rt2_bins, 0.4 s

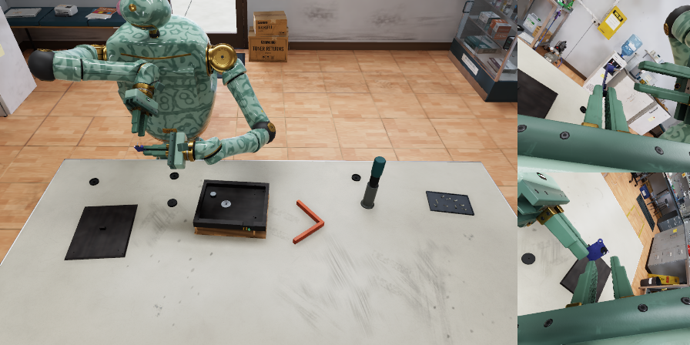R 463 -6 294, 86 -1 -51, 47 -38 80, 20. L 497 21 241, 0 -100 0, -87 0 50, 6. Base. Camera 1412 388 991, -74 -1 -68, -1 100 0

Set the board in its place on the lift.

0 132 128 127 130 126 130 202 128 128 128 128 128 128 244 128 128 128
